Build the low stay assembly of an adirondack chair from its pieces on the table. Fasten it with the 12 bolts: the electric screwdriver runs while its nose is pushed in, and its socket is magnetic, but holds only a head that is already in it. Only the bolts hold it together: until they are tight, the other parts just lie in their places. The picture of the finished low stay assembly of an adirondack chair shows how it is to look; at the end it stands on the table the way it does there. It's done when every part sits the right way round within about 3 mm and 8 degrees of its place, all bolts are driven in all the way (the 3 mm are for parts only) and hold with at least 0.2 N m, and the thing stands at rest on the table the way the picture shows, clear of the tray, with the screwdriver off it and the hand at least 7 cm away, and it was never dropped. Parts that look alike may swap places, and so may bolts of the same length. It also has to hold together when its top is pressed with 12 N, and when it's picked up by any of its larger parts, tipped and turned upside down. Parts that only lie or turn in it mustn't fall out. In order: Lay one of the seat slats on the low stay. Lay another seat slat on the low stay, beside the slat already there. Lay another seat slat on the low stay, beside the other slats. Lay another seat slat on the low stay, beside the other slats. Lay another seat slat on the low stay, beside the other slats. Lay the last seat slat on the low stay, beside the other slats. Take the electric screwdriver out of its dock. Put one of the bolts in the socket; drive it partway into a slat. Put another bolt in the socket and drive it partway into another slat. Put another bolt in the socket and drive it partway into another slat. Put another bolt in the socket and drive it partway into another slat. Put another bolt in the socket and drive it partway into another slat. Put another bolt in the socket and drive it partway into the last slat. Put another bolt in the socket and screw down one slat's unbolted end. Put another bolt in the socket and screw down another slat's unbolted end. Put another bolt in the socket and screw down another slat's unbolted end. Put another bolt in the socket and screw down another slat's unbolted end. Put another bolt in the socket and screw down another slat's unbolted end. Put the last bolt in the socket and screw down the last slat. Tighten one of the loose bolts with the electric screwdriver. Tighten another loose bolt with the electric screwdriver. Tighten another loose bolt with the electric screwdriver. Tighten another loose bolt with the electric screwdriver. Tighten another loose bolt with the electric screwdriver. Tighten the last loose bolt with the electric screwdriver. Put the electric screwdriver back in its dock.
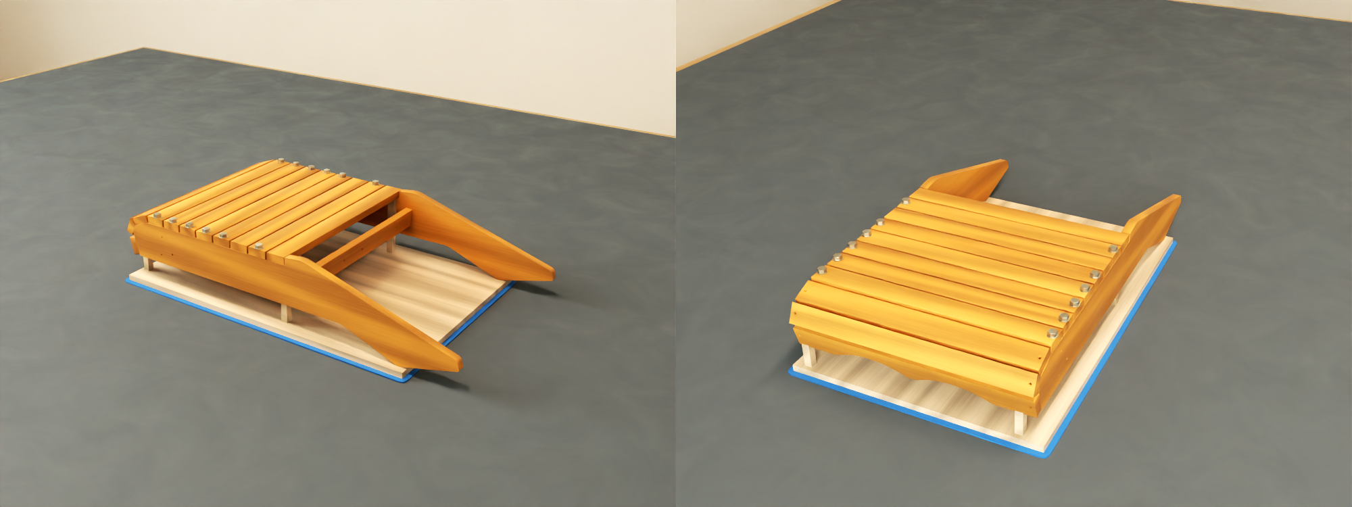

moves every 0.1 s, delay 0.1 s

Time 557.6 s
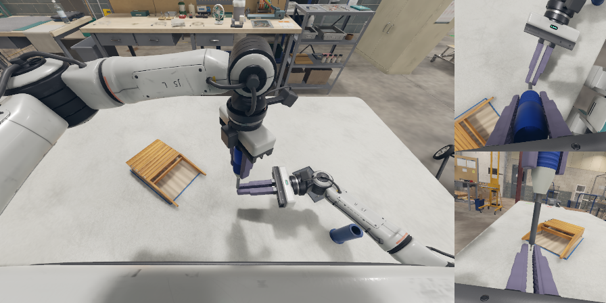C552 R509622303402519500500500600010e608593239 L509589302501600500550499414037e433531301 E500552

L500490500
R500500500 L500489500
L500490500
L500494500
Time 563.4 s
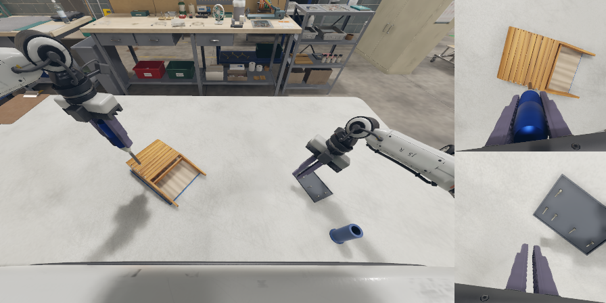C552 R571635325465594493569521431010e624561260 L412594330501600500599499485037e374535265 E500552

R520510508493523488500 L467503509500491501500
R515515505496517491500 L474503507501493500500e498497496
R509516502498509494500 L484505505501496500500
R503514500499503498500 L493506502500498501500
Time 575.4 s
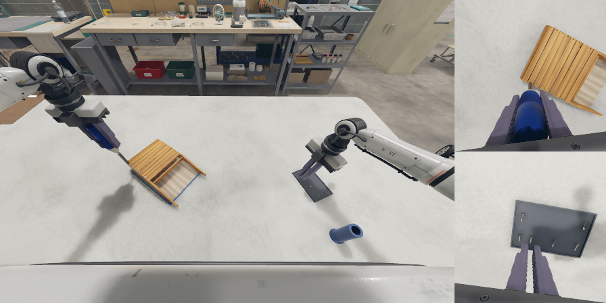C552 R581644328482598492540500408010e620563264 L395604337501600500600499501037e374542264 E500552

L501500501
L499500499
L498499499
hold
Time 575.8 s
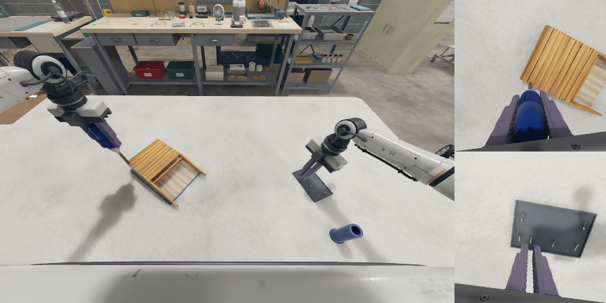C552 R581644328482598492540500408010e620563264 L396604337500600500600500501037e374542265 E500552

L500500500
hold
hold
hold
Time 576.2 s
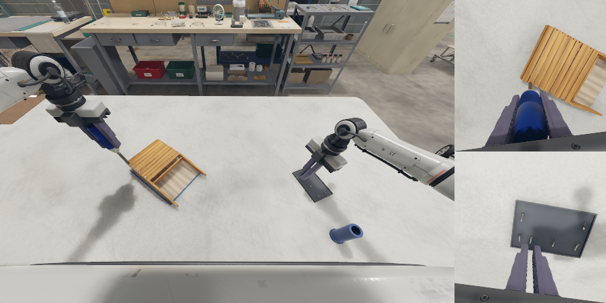C552 R581644328482598492540500408010e620563264 L395604336500600500600500501037e374542264 E500552

hold
hold
hold
L500499500
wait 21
L500501500
L500503500
L500505500
L500505500
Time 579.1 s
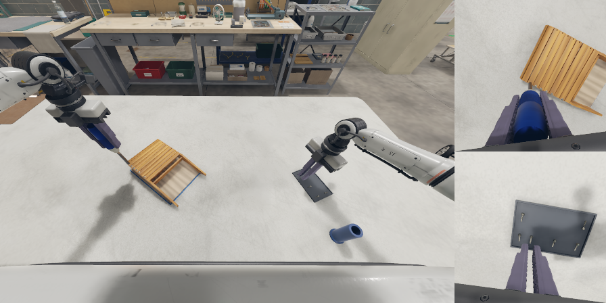C552 R581644328482598492540500408010e620563264 L395604337500600500600500501037e374543264 E500552

L500505500
hold
hold
hold
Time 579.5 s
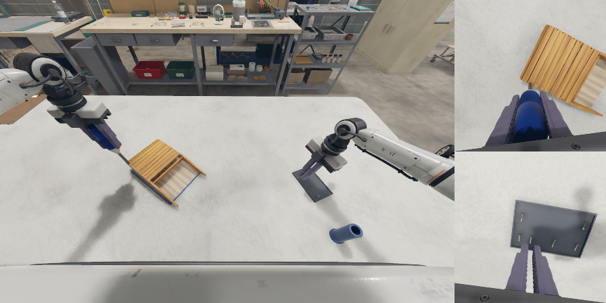C552 R581644328482598492540500408010e620563264 L395605337500600500600500501037e374543265 E500552

hold
hold
hold
hold
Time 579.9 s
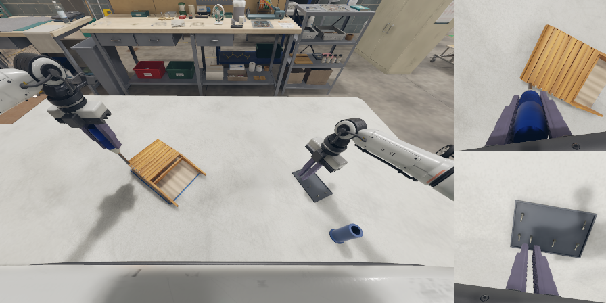C552 R581644328482598492540500408010e620563264 L395605337500600500600500501037e374543265 E500552

Le501507499
hold
hold
hold
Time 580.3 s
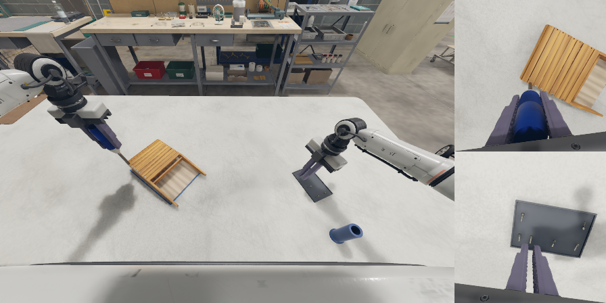C552 R581644328482598492540500408010e620563264 L395605337500600500600500501037e374544265 E500552

hold
hold
hold
hold
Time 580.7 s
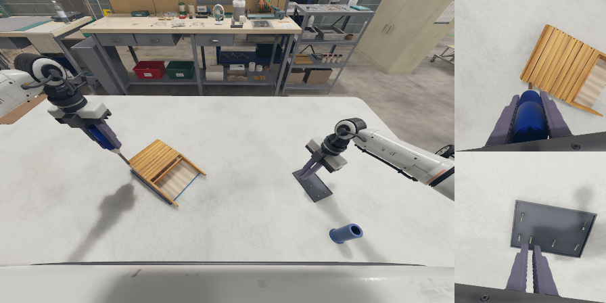C552 R581644328482598492540500408010e620563264 L395605337500600500600500501037e374544265 E500552

hold
hold
hold
hold
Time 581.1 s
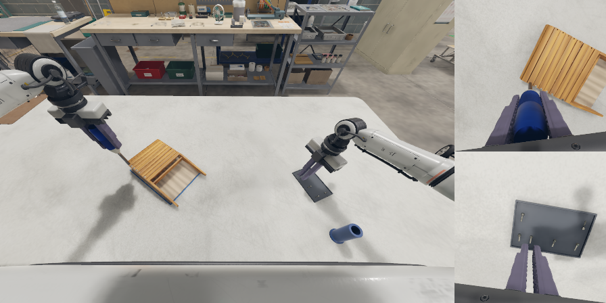C552 R581644328482598492540500408010e620563264 L395605337500600500600500501037e374545265 E500552

hold
hold
hold
hold
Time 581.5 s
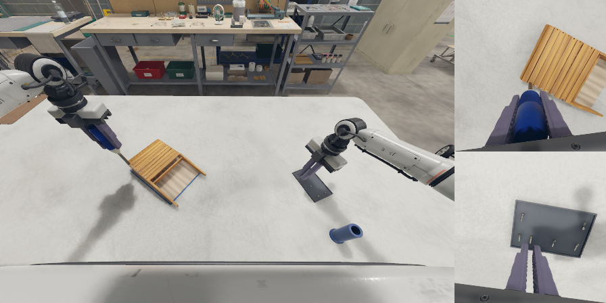C552 R581644328482598492540500408010e620563264 L395605337500600500600500501037e374545265 E500552

hold
hold
hold
hold
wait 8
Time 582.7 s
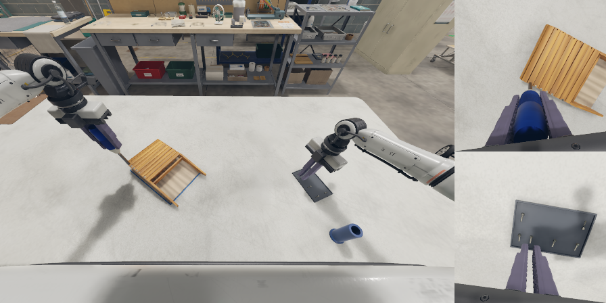C552 R581644328482598492540500408010e620563264 L395605337500600500600500501037e374545265 E500552

hold
hold
hold
hold
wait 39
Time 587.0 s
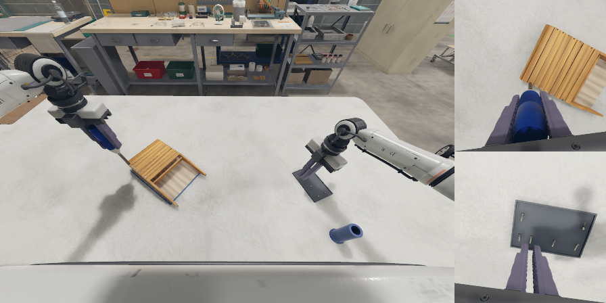C552 R581644328482598492540500408010e620563264 L395605337500600500600500501037e374545265 E500552

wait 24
R500502501501501499500
R500504501501502498500
R501506501500501498500
R500507501500501498500
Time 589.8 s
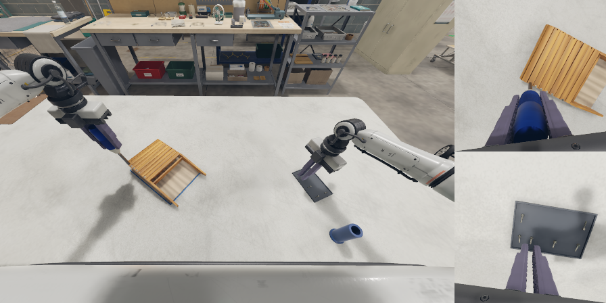C552 R581645329483598493539500408010e620563264 L395605337500600500600500501037e374545265 E500552

R500508501
R500507500
R500506500
R500506500
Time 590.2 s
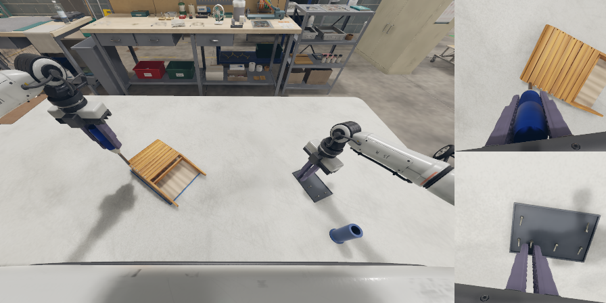C552 R581648329485599493538499408010e619565265 L395605337500600500600500501037e374545265 E500552

R500505500
R500503500
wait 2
R500502500
R500502500501500499500
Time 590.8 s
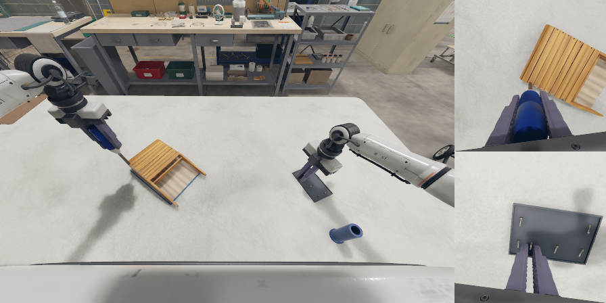C552 R581649329485599493538499408010e618565265 L396605337500600500600500501037e374545265 E500552

hold
hold
Re498505499
hold
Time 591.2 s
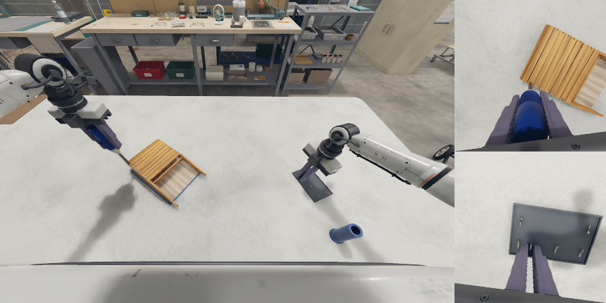C552 R581649329486599494538500408010e619565265 L396605337500600500600500501037e374545265 E500552

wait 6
R500502500500500500491
hold
hold
hold
hold
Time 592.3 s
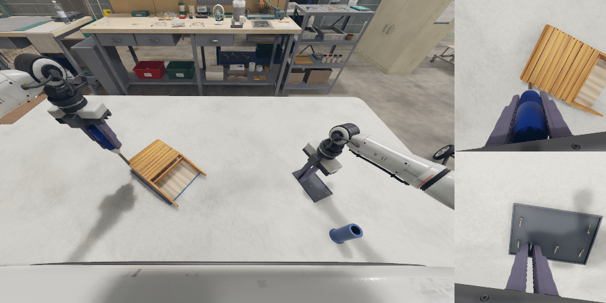C552 R581649329485599494538500408010e618566264 L396605337500600500600500501037e374545265 E500552

hold
hold
hold
hold
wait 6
